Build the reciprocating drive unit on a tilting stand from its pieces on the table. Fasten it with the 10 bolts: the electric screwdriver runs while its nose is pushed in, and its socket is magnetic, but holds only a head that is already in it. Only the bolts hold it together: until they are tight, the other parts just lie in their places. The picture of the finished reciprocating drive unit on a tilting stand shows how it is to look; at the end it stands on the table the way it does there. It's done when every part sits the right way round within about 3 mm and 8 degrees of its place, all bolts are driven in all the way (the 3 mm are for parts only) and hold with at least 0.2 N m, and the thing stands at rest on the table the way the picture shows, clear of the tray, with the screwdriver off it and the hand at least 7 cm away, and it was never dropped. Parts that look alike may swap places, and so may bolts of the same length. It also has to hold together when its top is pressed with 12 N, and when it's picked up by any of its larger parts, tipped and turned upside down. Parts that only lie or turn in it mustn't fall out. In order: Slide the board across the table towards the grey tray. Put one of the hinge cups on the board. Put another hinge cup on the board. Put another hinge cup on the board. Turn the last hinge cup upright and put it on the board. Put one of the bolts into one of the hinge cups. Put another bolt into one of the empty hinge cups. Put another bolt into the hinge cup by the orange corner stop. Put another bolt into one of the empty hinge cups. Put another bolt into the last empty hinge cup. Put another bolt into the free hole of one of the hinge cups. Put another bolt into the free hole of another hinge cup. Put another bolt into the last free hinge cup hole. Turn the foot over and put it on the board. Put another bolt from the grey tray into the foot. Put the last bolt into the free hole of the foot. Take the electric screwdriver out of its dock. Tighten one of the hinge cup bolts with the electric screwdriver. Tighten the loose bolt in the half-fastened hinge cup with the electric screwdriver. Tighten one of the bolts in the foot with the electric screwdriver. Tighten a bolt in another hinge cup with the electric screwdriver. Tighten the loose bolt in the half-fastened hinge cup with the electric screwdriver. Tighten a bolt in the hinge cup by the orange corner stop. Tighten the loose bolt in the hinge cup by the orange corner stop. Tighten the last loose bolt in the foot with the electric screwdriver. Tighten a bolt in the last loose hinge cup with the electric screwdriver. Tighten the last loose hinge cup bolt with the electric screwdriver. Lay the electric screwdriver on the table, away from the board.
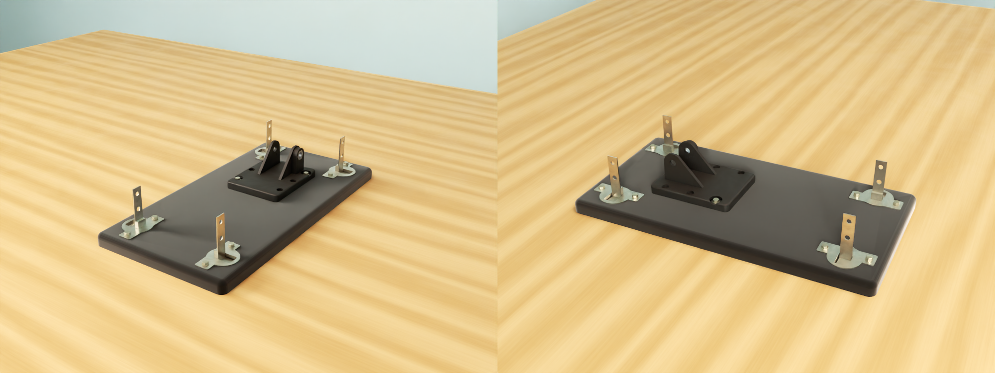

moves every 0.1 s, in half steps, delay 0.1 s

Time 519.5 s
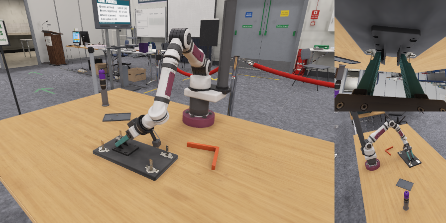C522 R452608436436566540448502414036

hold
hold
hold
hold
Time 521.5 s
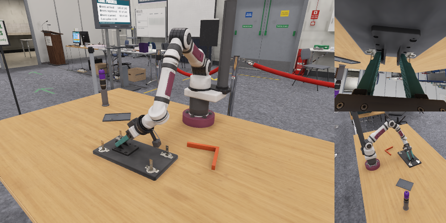C522 R452608436436566540448502414036

hold
hold
hold
hold
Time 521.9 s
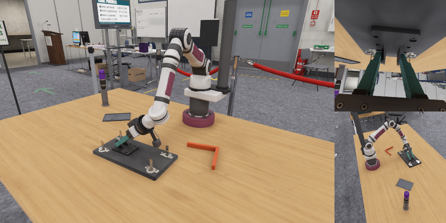C522 R452608436436566540448502414036

hold
hold
hold
hold
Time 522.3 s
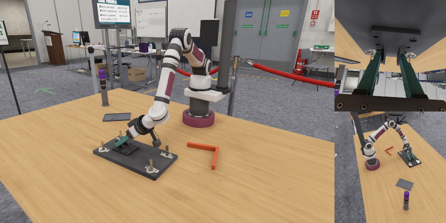C522 R452608436436566540448502414036

hold
hold
hold
hold
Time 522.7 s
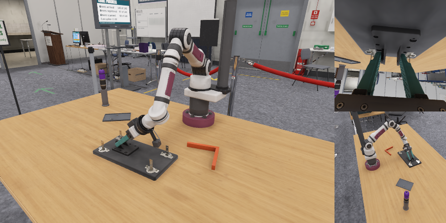C522 R452608436436566540448502414036

hold
hold
hold
hold
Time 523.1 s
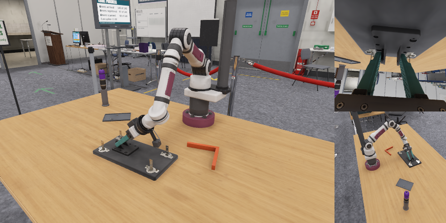C522 R452608436436566540448502414036

hold
hold
hold
hold
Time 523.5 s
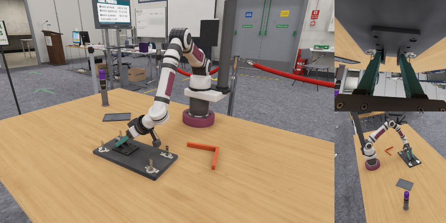C522 R452608436436566540448502414036

hold
hold
hold
hold
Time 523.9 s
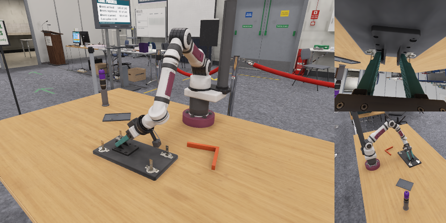C522 R452608436436566540448502414036

hold
hold
hold
hold
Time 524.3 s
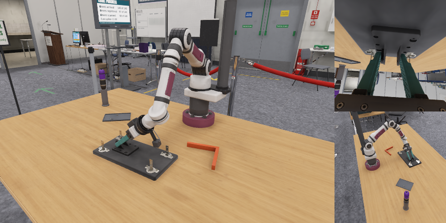C522 R452608436436566540448502414036

hold
hold
hold
hold
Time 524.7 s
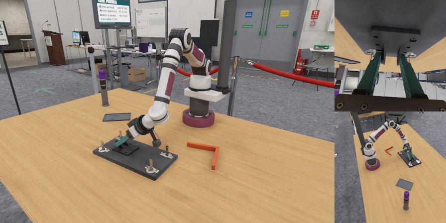C522 R452608436436566540448502414036

hold
hold
hold
hold
